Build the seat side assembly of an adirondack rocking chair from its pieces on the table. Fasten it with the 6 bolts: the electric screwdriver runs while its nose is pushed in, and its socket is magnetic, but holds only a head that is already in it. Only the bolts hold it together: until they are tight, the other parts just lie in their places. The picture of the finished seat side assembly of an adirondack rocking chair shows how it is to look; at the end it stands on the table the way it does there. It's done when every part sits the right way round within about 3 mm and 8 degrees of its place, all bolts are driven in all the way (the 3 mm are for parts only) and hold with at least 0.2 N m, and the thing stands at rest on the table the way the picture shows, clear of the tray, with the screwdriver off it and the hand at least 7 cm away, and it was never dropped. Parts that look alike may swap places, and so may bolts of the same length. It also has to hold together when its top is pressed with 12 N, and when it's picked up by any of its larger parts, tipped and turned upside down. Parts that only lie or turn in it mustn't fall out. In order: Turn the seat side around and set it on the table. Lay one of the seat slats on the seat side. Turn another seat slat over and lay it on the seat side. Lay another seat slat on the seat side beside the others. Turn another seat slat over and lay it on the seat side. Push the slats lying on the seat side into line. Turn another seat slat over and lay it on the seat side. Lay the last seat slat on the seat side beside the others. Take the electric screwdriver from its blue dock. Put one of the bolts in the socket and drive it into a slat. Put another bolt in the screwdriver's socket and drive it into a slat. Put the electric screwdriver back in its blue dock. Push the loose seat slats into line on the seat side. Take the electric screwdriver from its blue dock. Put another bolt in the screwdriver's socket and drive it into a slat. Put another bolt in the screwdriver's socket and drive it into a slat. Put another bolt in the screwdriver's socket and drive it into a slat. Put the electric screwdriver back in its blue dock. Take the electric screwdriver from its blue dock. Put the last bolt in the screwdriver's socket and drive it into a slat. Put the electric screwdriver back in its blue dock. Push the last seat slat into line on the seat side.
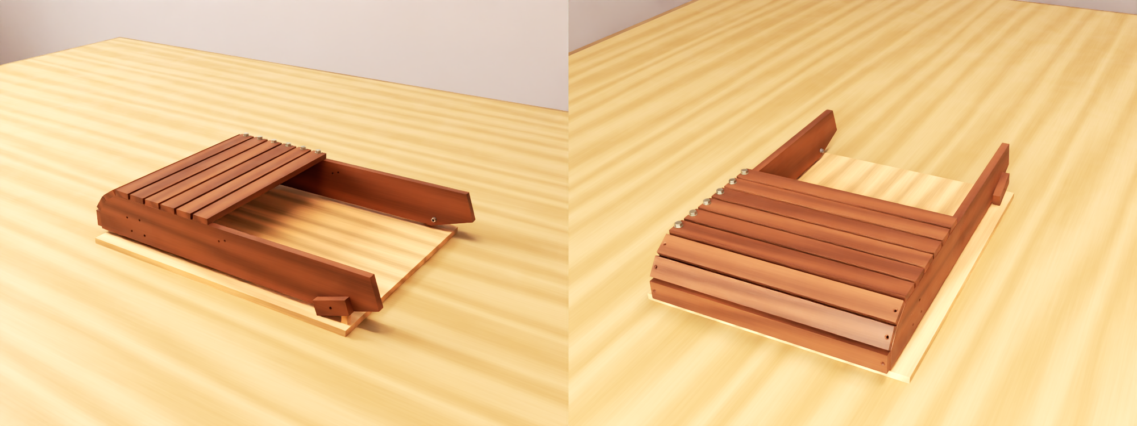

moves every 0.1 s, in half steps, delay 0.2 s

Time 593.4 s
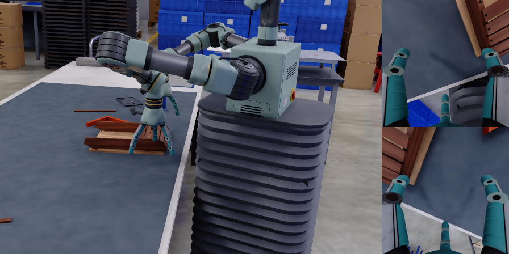C520 R473650702500600500501500600142t500417646i571541647m429541647e531564730 L472649604500600500501500600142t500583646i571459647m429459647e450554547

R466466502 L468470498
R470472501 L477476498
R480480501 L486482499
hold
hold
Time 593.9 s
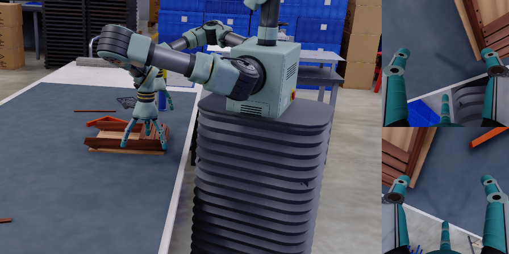C520 R466644702500600500501500600142t500418647i571541647m429541647e527561727 L465644604500600500501500600142t500582646i571459647m429459647e452550543

hold
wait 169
R507490499 L500492497
R516482500 L498484491
R532466502 L496466480
R551450505 L494446464
